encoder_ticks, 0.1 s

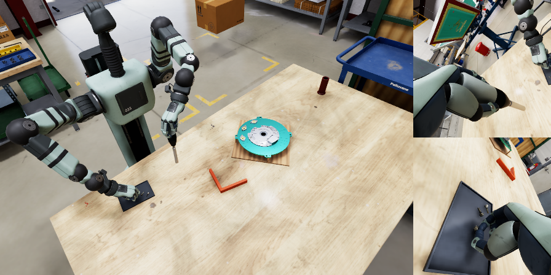R joints 136 47 2 119 -4 -10 -91, 422 -246 10, -1 1 -100, 54 84 0, 0, tips 15 35 90, 16 45 91, 6 38 55, -8 35 49. L joints 158 -4 8 91 -46 -26 -27, 504 -27 326, 14 -16 -98, -32 93 -20, 27, tips 13 -19 104, 20 -59 105, 5 -58 105, -9 -36 47. Torso joints 626. Base. Camera 1124 -329 983, -56 41 -72, 65 75 -7
3600,2586,2069,3399,2007,1938,1011,0,15,35,90,16,45,91,6,38,55,-8,35,49,3851,2000,2137,3082,1528,1749,1744,27,13,-19,104,20,-59,105,5,-58,105,-9,-36,47,626,0,0,2048

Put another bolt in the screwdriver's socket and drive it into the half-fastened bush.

3641,2585,2072,3394,2019,1885,1061,0,16,42,86,18,37,86,6,38,55,-8,35,49,3866,2010,2138,3073,1524,1726,1759,12,15,-48,94,18,-43,101,5,-45,100,-8,-36,47,626,0,0,2048
